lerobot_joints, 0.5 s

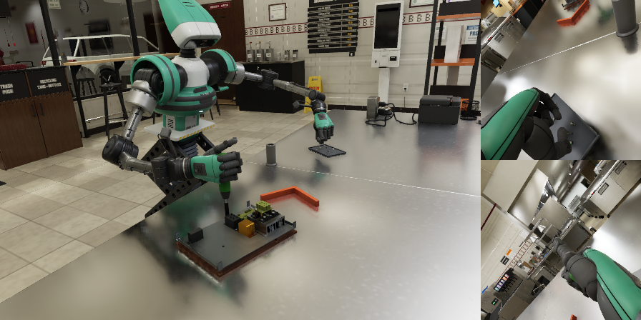R joints 6 42 20 87 130 -40 3, 564 -420 202, 50 87 5, 86 -50 8, 0, tips 66 95 80, 22 46 77, 5 45 77, -12 43 76, -29 45 75. L joints 65 65 -68 91 99 -49 -40, 539 275 31, 0 0 -100, -58 81 0, 6, tips 17 -32 106, 18 -62 108, 7 -44 74, -10 -40 66, -22 -39 59. Torso joints 209. Base. Camera 1033 -1159 484, -51 80 -32, 85 52 -6
{"right_j1.pos": 5.7, "right_j2.pos": 41.6, "right_j3.pos": 20.0, "right_j4.pos": 86.9, "right_j5.pos": 130.5, "right_j6.pos": -40.0, "right_j7.pos": 2.7, "right_grip.pos": 0, "right_thumb_x.pos": 66.3, "right_thumb_y.pos": 94.7, "right_thumb_z.pos": 80.0, "right_index_x.pos": 22.0, "right_index_y.pos": 46.4, "right_index_z.pos": 77.5, "right_middle_x.pos": 4.7, "right_middle_y.pos": 44.5, "right_middle_z.pos": 76.6, "right_ring_x.pos": -11.6, "right_ring_y.pos": 42.6, "right_ring_z.pos": 75.5, "right_little_x.pos": -28.7, "right_little_y.pos": 44.9, "right_little_z.pos": 75.2, "left_j1.pos": 64.8, "left_j2.pos": 65.2, "left_j3.pos": -68.1, "left_j4.pos": 91.1, "left_j5.pos": 98.9, "left_j6.pos": -49.4, "left_j7.pos": -40.4, "left_grip.pos": 6, "left_thumb_x.pos": 17.5, "left_thumb_y.pos": -31.9, "left_thumb_z.pos": 106.1, "left_index_x.pos": 17.8, "left_index_y.pos": -61.8, "left_index_z.pos": 107.9, "left_middle_x.pos": 6.7, "left_middle_y.pos": -43.8, "left_middle_z.pos": 73.7, "left_ring_x.pos": -10.1, "left_ring_y.pos": -40.1, "left_ring_z.pos": 65.9, "left_little_x.pos": -21.7, "left_little_y.pos": -38.9, "left_little_z.pos": 59.3, "t1.pos": 209.0, "forward.pos": 0.0, "left.pos": 0.0, "turn_left.pos": 0.0}

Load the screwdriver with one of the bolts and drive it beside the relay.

{"right_j1.pos": 5.9, "right_j2.pos": 40.9, "right_j3.pos": 19.7, "right_j4.pos": 86.4, "right_j5.pos": 130.3, "right_j6.pos": -40.2, "right_j7.pos": 2.2, "right_grip.pos": 0, "right_thumb_x.pos": 64.5, "right_thumb_y.pos": 95.2, "right_thumb_z.pos": 80.4, "right_index_x.pos": 22.2, "right_index_y.pos": 46.5, "right_index_z.pos": 74.3, "right_middle_x.pos": 4.7, "right_middle_y.pos": 44.8, "right_middle_z.pos": 73.0, "right_ring_x.pos": -11.7, "right_ring_y.pos": 43.2, "right_ring_z.pos": 72.5, "right_little_x.pos": -28.8, "right_little_y.pos": 44.8, "right_little_z.pos": 74.0, "left_j1.pos": 64.9, "left_j2.pos": 65.1, "left_j3.pos": -68.1, "left_j4.pos": 91.1, "left_j5.pos": 98.9, "left_j6.pos": -49.5, "left_j7.pos": -40.3, "left_grip.pos": 6, "left_thumb_x.pos": 17.5, "left_thumb_y.pos": -31.9, "left_thumb_z.pos": 106.9, "left_index_x.pos": 18.0, "left_index_y.pos": -61.4, "left_index_z.pos": 107.8, "left_middle_x.pos": 6.6, "left_middle_y.pos": -43.8, "left_middle_z.pos": 73.8, "left_ring_x.pos": -10.0, "left_ring_y.pos": -40.3, "left_ring_z.pos": 65.7, "left_little_x.pos": -21.4, "left_little_y.pos": -39.3, "left_little_z.pos": 59.0, "t1.pos": 208.9, "forward.pos": 0.0, "left.pos": -0.2, "turn_left.pos": 0.0}
